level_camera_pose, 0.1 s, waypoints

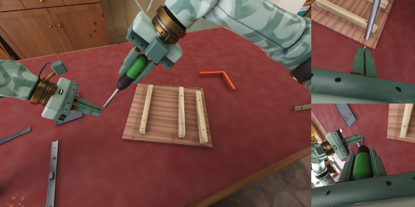R -61 207 268, -64 76 -9, 77 64 1, 30. L -182 335 249, 71 70 9, 14 -1 -99, 2. Base. Head -8 50. Camera 1204, 0 77 64, 100 0 0
R485552317436576491577564501030 L455584312571570509514499401002 B500500500 E500500

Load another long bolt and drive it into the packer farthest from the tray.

R485552317436576491577564501020 L455584312571570509514499401005 E501500
